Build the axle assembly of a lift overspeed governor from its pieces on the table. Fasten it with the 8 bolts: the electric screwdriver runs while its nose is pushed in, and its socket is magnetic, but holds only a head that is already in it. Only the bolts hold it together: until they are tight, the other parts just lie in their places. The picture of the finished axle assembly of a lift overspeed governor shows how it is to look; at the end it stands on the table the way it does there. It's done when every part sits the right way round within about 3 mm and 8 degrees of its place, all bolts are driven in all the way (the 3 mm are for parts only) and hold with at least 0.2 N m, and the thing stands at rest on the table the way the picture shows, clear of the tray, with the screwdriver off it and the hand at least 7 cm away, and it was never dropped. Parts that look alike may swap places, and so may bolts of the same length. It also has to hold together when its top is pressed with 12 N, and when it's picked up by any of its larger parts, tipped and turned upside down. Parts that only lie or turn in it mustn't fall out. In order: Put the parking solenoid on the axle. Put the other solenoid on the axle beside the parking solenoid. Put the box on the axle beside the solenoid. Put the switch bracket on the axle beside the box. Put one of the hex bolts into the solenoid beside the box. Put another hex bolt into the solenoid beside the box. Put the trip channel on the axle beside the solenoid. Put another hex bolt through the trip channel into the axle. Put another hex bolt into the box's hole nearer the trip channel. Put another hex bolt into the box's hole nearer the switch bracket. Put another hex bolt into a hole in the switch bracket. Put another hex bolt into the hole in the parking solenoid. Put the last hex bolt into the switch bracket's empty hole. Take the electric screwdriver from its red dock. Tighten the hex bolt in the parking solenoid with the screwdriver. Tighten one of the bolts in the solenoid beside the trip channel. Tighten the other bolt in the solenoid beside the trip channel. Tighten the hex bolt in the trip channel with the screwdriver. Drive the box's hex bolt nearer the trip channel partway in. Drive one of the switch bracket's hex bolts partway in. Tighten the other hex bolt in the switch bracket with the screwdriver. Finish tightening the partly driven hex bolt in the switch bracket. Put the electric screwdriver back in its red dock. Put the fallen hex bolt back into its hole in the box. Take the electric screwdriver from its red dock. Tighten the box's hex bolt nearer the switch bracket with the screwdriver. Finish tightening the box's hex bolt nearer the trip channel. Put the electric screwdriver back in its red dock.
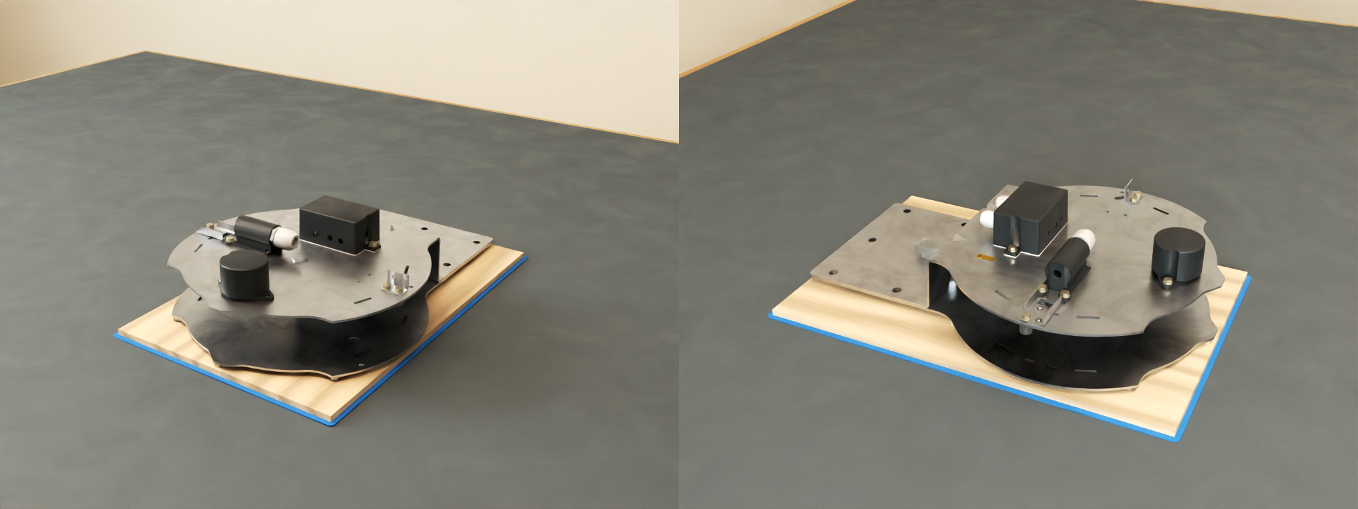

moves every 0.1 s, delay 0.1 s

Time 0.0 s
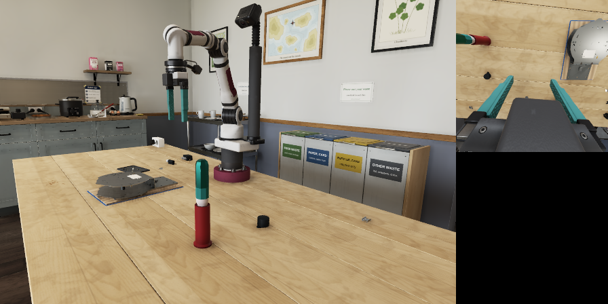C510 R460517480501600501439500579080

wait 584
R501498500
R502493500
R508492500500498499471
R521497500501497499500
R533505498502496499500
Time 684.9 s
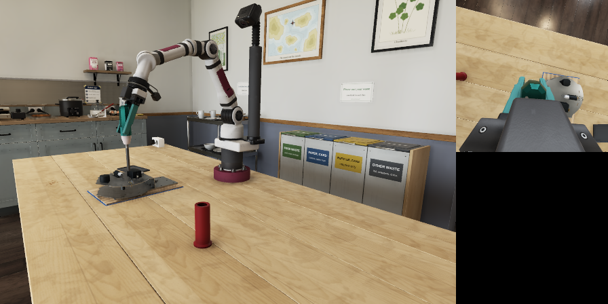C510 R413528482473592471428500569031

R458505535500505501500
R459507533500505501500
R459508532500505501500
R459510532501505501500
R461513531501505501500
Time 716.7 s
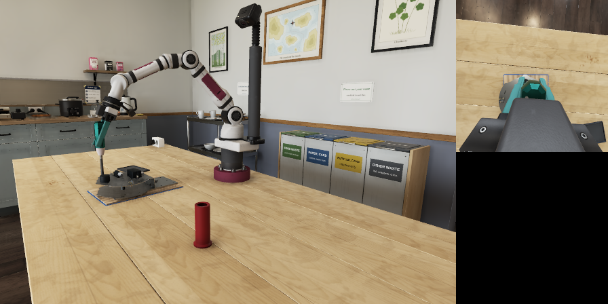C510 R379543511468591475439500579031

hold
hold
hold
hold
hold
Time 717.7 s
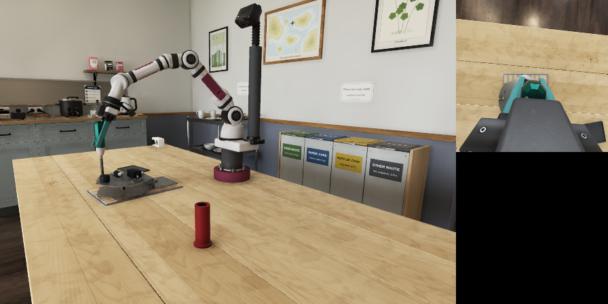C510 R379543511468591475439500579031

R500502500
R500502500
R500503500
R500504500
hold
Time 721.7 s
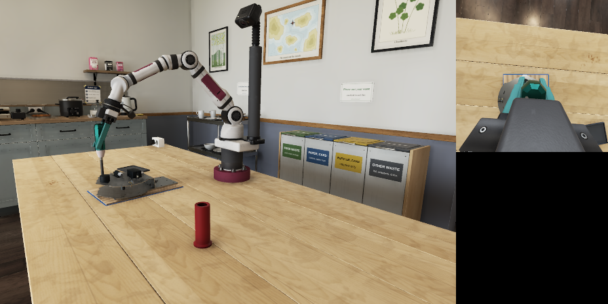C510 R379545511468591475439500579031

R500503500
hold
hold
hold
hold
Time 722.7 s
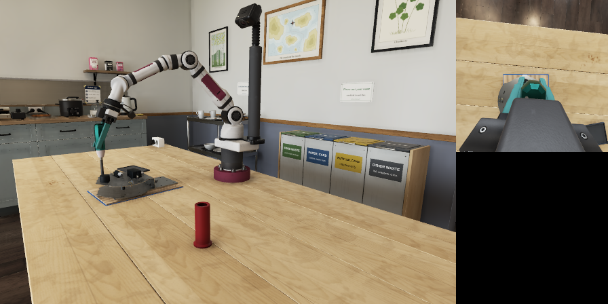C510 R379545511468591475439500579031

hold
hold
hold
hold
hold
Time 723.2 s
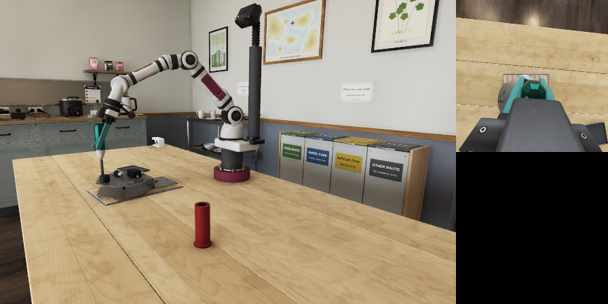C510 R379545511468591475439500579031

hold
hold
hold
hold
hold
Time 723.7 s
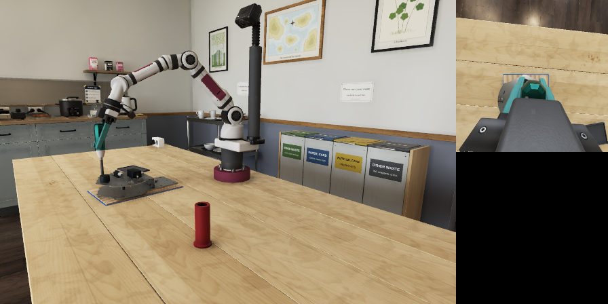C510 R379545511468591475439500579031

hold
hold
hold
hold
hold
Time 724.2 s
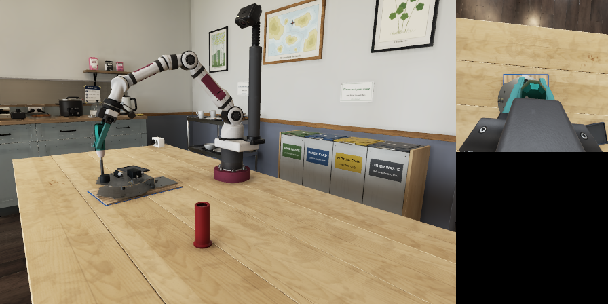C510 R379545511468591475439500579031

hold
hold
hold
hold
hold
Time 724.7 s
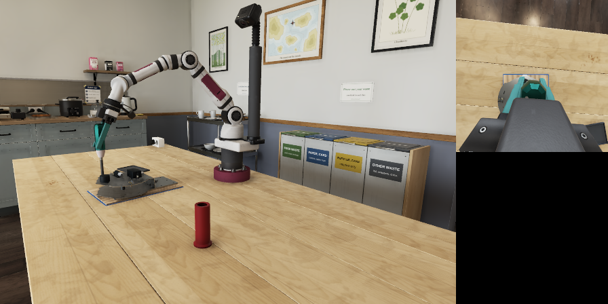C510 R379545511468591475439500579031

hold
hold
hold
hold
hold
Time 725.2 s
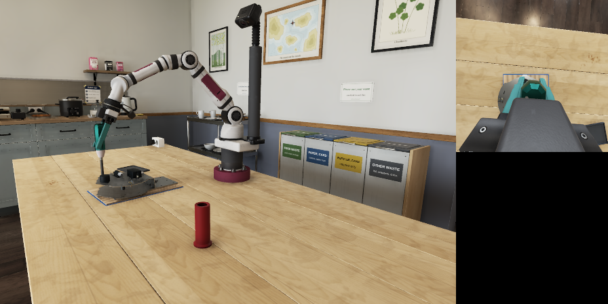C510 R379545511468591475439500579031

hold
hold
hold
hold
hold
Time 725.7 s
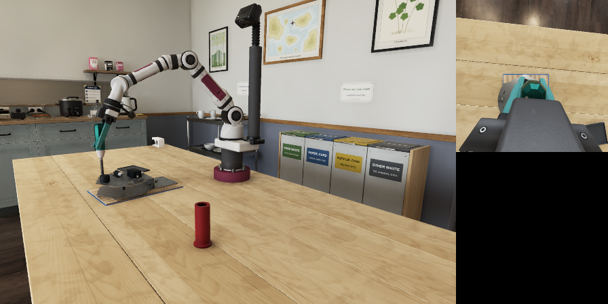C510 R379545511468591475439500579031

hold
hold
hold
hold
hold
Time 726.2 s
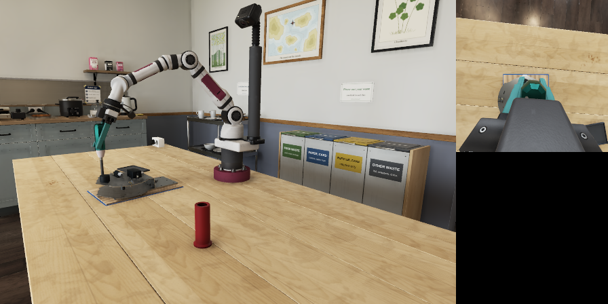C510 R379545511468591475439500579031

hold
hold
hold
hold
hold
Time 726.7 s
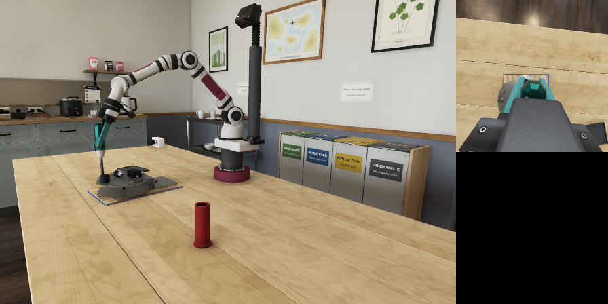C510 R379545511468591475439500579031

hold
hold
hold
hold
hold
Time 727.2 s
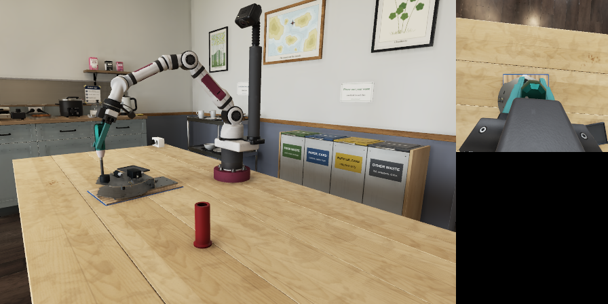C510 R379545511468591475439500579031

hold
hold
hold
R500500500
R500495500
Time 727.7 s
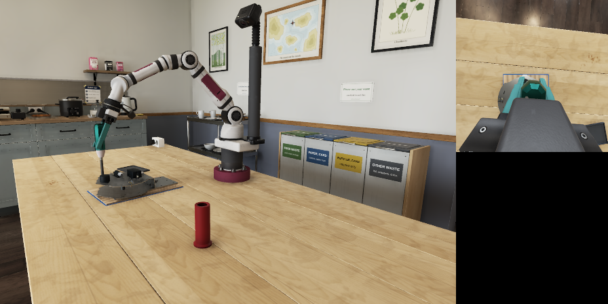C510 R379545511468591475439500579031

R499488500
R499482500
R500482504
R501486509
R503491521
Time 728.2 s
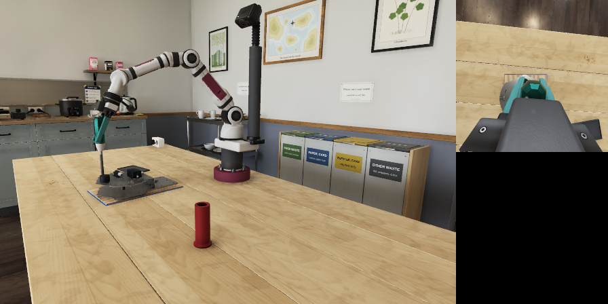C510 R379538512468591475439500579031

R505496533
R506500534
R506503529
R504506518
R503507508
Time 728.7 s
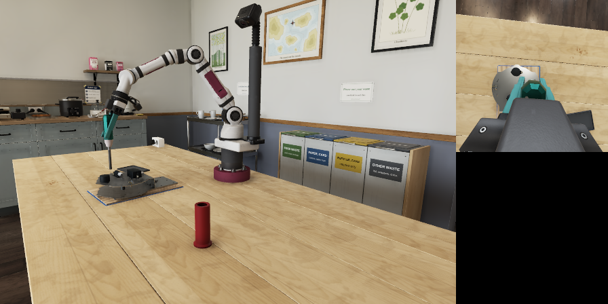C510 R381538527467591475439500579031

R502506502
hold
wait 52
R500500501
R501502503
R501503503
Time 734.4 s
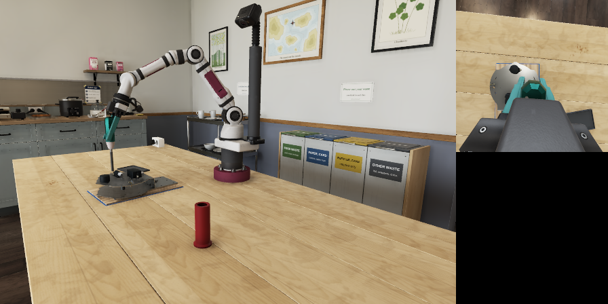C510 R382540528468591475439500579031

R501503501
R500504500
R501503500
R501502500
R500502500
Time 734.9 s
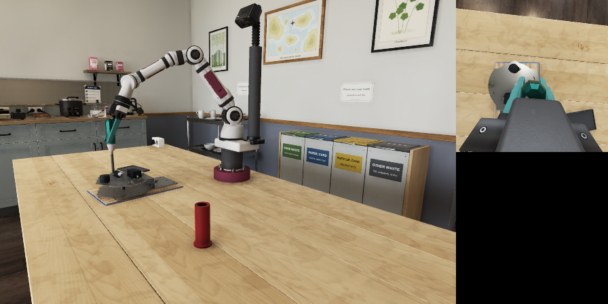C510 R382542528468591475439500579031

R500502500
R499501500
R499502500
R500502500
R500503500
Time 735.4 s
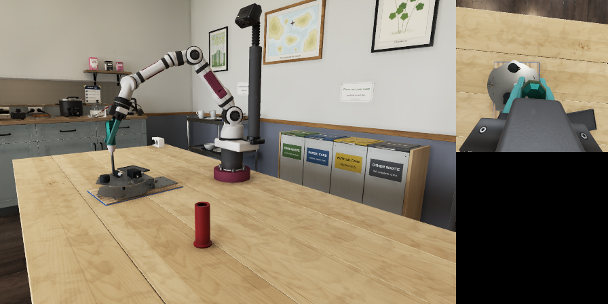C510 R382544528468592476439500579031

R500504500
R500504500
hold
hold
hold
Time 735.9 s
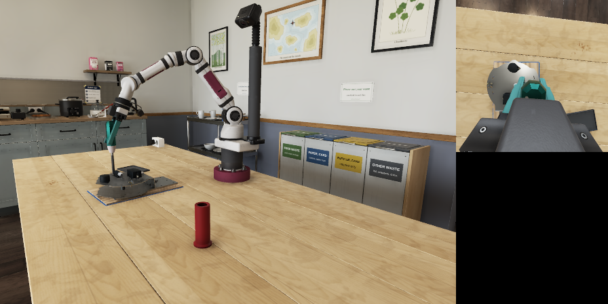C510 R382544528468591476439500579031

R500503500
hold
hold
hold
hold
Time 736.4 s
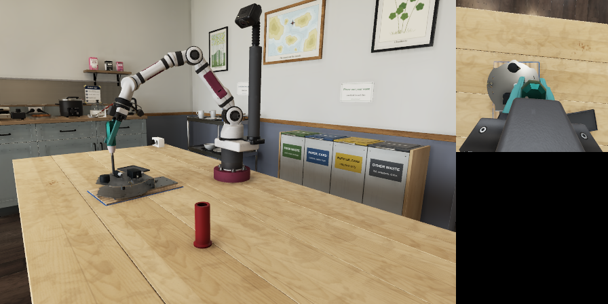C510 R382544529468591475439500579031

hold
R500503500
hold
hold
R500503500
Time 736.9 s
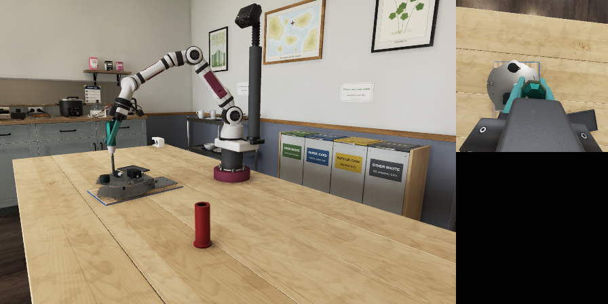C510 R382544529468591475439500579031

hold
hold
R500503500
hold
hold
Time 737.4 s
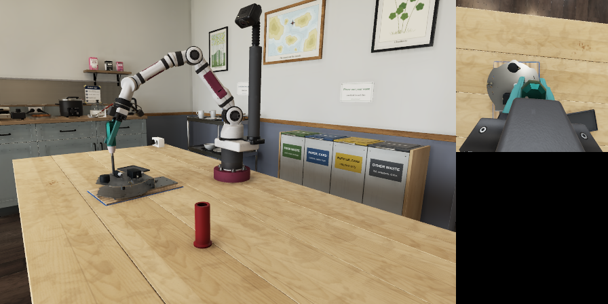C510 R382544529468591475439500579031

hold
hold
hold
hold
hold
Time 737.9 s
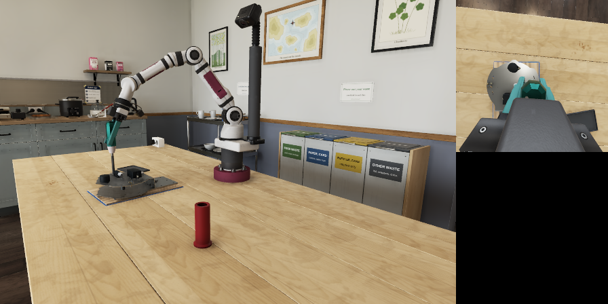C510 R382545529468591475439500579031

hold
R500503500
R500504500
hold
hold
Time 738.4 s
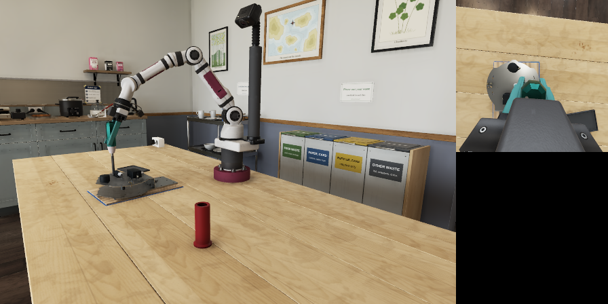C510 R382545529468591475439500579031

hold
R500504500
hold
R500504500
hold
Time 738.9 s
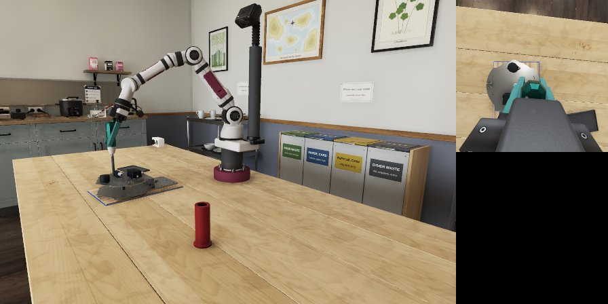C510 R382545529468591475439500579031

hold
hold
hold
hold
hold
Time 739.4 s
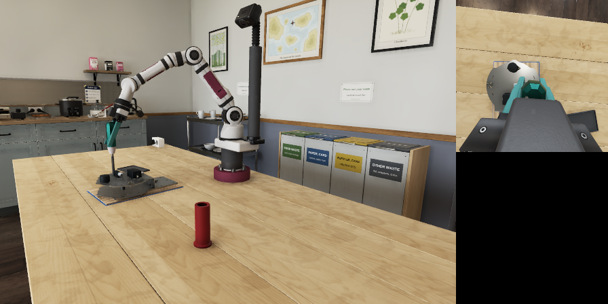C510 R382545529468591475439500579031

hold
hold
hold
hold
hold
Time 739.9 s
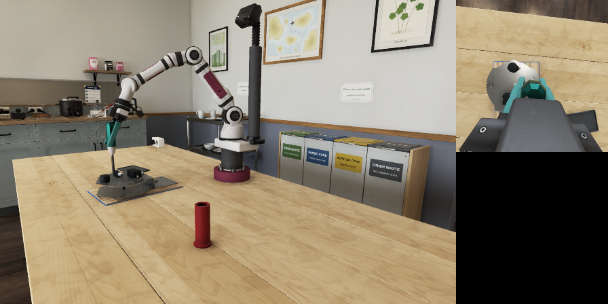C510 R382545529468591475439500579031

hold
hold
hold
hold
hold
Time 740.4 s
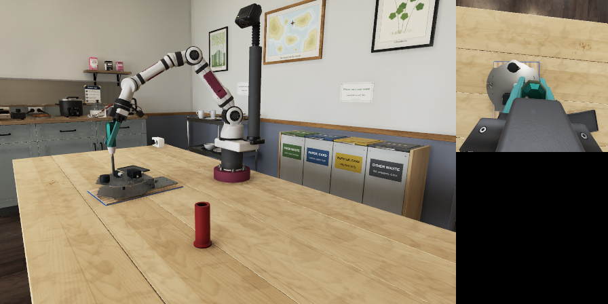C510 R382545529468591475439500579031

hold
hold
hold
hold
hold
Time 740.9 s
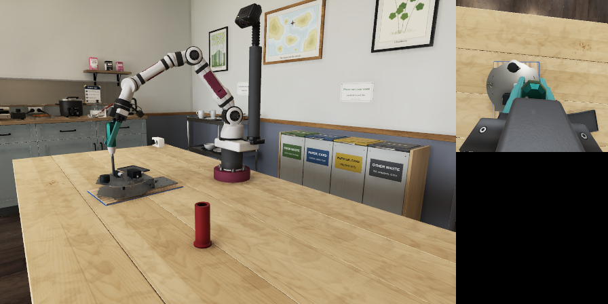C510 R382545529468591475439500579031

hold
hold
hold
hold
hold
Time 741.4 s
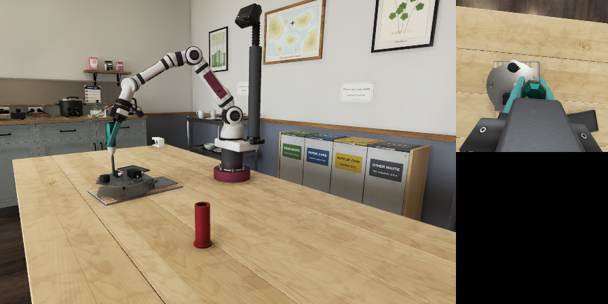C510 R382545529468591475439500579031

hold
hold
hold
hold
hold
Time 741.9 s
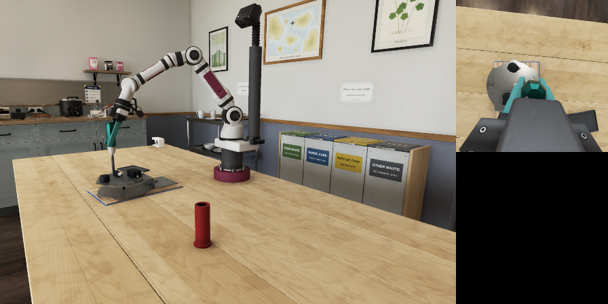C510 R382545529468591475439500579031

hold
hold
hold
hold
hold
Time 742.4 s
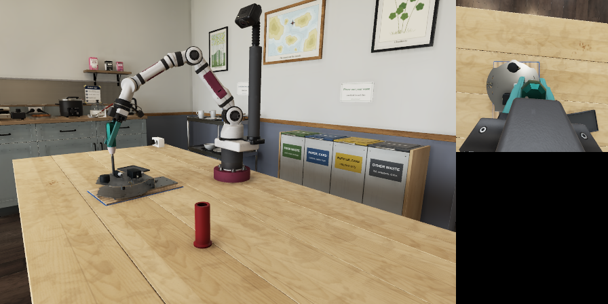C510 R382545529468591475439500579031

hold
hold
hold
hold
hold
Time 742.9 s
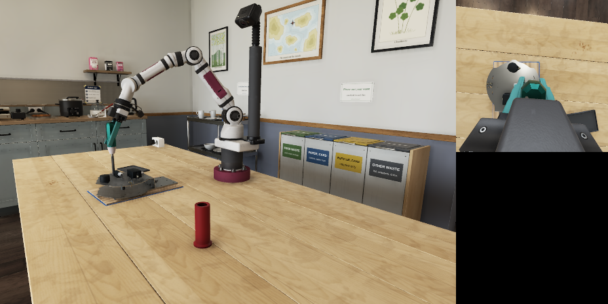C510 R382545529468591475439500579031

hold
hold
hold
hold
hold
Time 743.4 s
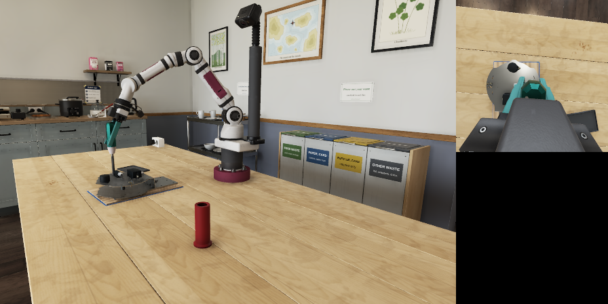C510 R382545529468591475439500579031

hold
hold
R500502500
R500498500
R500493500
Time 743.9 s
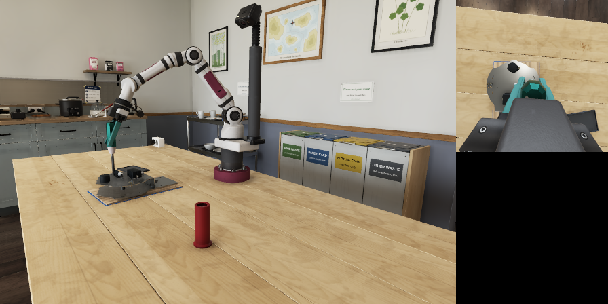C510 R382545529468591475439500579031

R499487500
R500482501
R502486503
R504492505
R507496508
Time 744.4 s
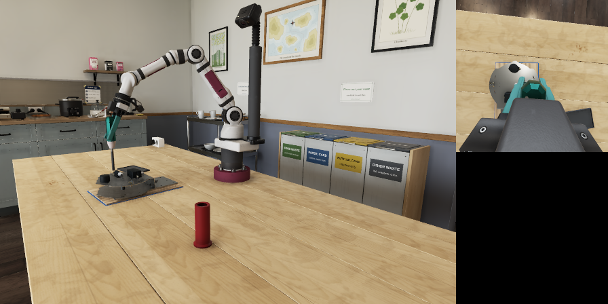C510 R383539529468591475439500579031

R507500508
R504504504
R501504501
hold
R501500500
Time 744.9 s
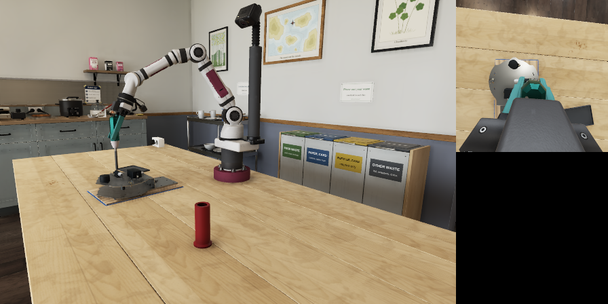C510 R385540532468591475439500579031

hold
R500499500
hold
hold
hold
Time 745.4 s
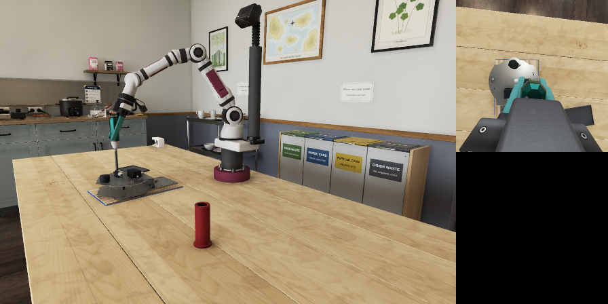C510 R385540532468591475439500579031

hold
hold
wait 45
R501501500
R502503500
R501504500
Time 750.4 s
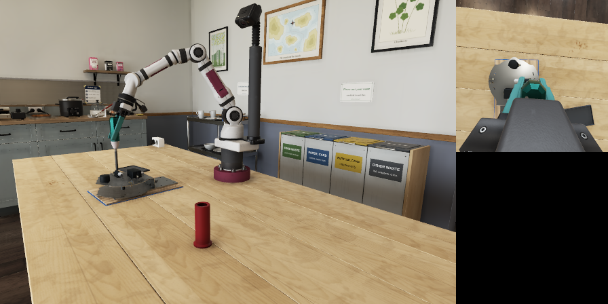C510 R385540532468591475439500579031

R500504500
R500503500
R500502499
R501502500
R501502500
